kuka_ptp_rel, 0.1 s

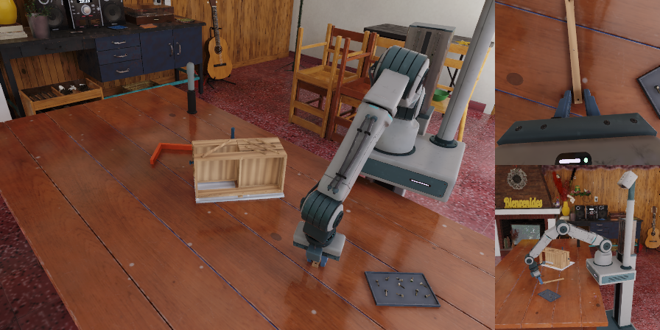R joints -6 58 -10 82 6 61 -14, 582 -21 16, -34 -5 -94, -15 99 0, 24. Torso joints 505. Base. Camera 1234 162 679, -73 -45 -52, -55 83 4

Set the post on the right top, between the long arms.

GRIP(26.9)
